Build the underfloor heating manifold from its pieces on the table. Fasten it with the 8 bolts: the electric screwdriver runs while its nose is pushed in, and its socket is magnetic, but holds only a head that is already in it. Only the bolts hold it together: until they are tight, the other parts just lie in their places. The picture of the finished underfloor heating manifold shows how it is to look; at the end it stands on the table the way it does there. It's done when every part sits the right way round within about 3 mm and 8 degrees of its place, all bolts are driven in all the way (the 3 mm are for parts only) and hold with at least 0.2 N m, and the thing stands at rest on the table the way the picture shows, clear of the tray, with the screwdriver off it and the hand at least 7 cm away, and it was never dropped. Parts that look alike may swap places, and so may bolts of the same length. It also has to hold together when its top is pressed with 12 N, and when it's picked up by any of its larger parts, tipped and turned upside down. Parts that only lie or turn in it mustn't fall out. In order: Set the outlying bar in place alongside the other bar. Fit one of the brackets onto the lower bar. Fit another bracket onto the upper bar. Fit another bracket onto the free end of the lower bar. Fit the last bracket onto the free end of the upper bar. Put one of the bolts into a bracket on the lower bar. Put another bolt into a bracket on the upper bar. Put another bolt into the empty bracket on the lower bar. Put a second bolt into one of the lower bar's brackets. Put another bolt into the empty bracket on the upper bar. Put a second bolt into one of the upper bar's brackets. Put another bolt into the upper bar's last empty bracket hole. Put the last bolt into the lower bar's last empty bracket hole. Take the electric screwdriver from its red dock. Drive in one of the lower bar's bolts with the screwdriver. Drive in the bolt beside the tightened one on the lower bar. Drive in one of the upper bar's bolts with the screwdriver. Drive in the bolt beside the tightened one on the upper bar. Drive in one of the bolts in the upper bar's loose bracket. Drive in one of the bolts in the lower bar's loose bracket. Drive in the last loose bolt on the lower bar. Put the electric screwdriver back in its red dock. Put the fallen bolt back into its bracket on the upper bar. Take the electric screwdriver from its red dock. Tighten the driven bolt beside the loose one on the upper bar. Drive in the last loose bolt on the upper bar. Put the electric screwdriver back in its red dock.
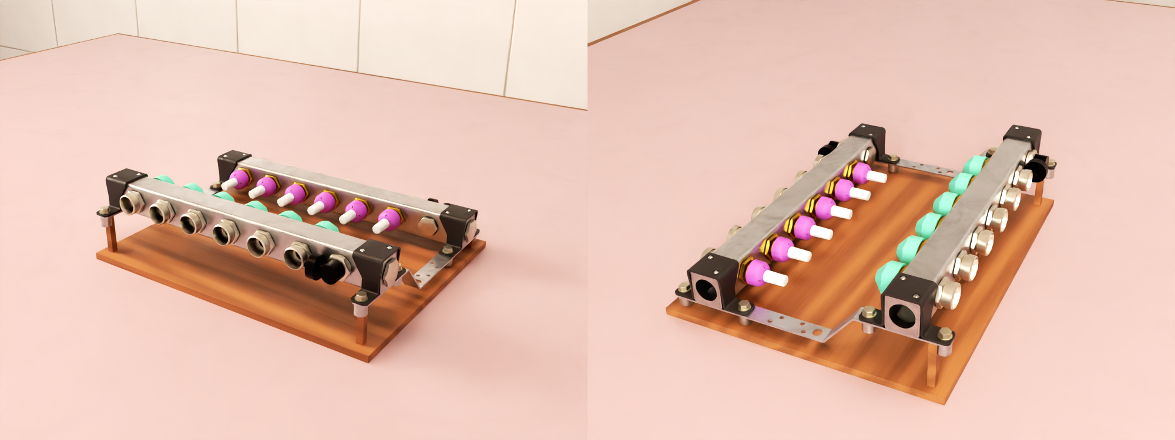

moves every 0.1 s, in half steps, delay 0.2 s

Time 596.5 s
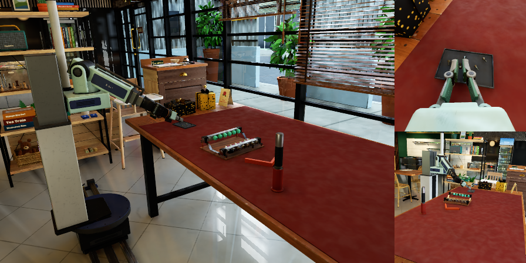C518 R464634741554550567578499438009e412592703

R542434393462486493500
R546446385456484493500
R549458379454482493500
R551466377454480493500
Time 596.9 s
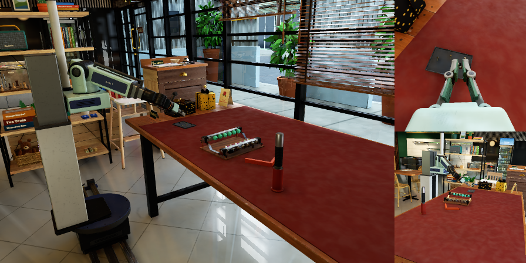C518 R470620726551560561582486445009e419576692

R551472377454478495500
R553478375454478497500
R553482375454476497500
R553486375454476497500
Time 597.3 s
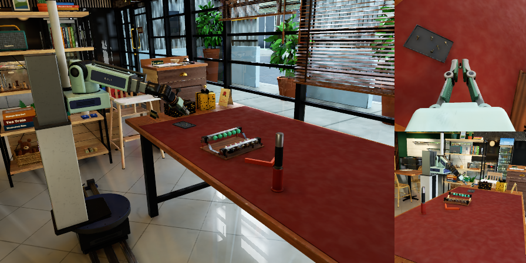C518 R478615706547572550587471459009e429566682

R553492375454474499500
R553496375456474501500
R553498377456472503500
R553500377456472503500
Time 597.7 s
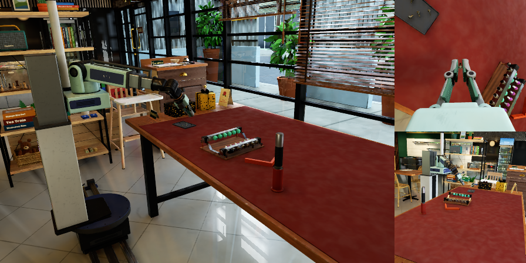C518 R485613689543582539590463477009e437562674

R551500377456472505500
R551502375458470505500
R551502373459470507500
R551504373459470509500
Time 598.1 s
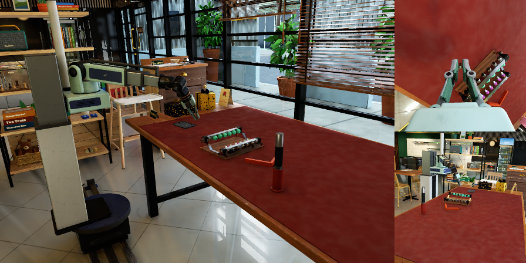C518 R494612667536591522593463503009e452558661

R551504373459470509500
R551508375459468511500
R551510375461468513500
R551512373461468513500
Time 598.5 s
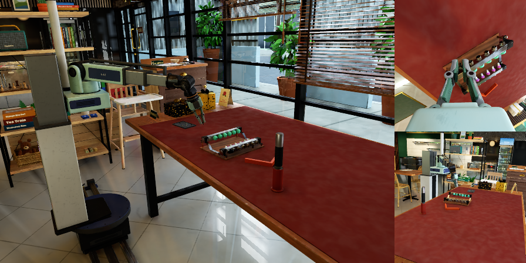C518 R501613650530595509592469523009e461556653

R551514373463470515500
R551518371463470515500
R549530373467472516500
R547546379473476514500
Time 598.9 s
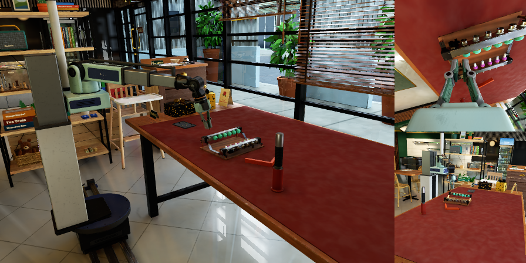C518 R511615627522597492587485547009e477557640

R539562398481484511500
R529572428487490507500
R517572457
R508568478
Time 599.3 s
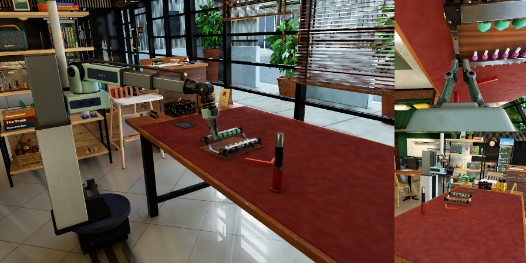C518 R517621610516597481582497558009e485563631

R503556492
R502546498
R500532500
R502520500
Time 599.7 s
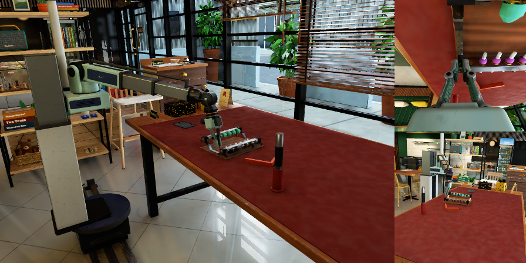C518 R519631605515596479580500560009e488572628

hold
R500504500
hold
hold
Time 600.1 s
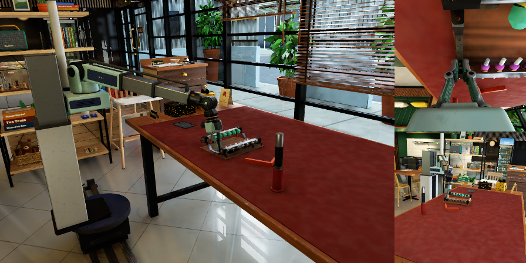C518 R519636605515596479580500559009e489576628

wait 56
R500502500498500500500
hold
R500504500
R500504500
R500504500
